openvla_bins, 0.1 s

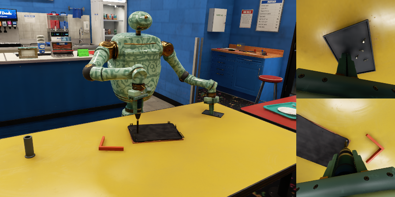R -55 65 1329, -2 96 29, -62 22 -75, 36. L 484 107 1857, 4 99 15, 90 -10 42, 2. Base. Camera 661, 3 -95 -30

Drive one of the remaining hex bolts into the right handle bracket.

128 128 128 128 128 128 1 128 128 128 128 128 128 0 128 128 128
